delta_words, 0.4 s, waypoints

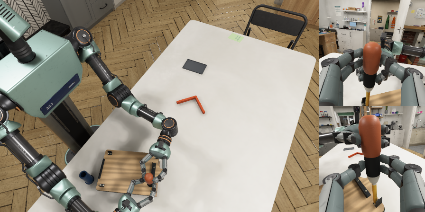R -88 884 215, 66 3 75, 75 0 -66, 23, tips 0 -19 144, 12 21 146, -12 21 146. L -81 836 226, -37 -1 -93, -93 -3 37, 27, tips 0 22 144, 12 -22 146, -12 -23 146. Base. Camera 1088, -4 83 56, 100 5 0

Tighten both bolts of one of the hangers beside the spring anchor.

R left 1 down 5 near 1 tipleft 1 close 15t500530485i500474489m500473489 L right 1 down 5 near 1 tipaway 0 close 15t500469485i500524490m500527489 B500500500
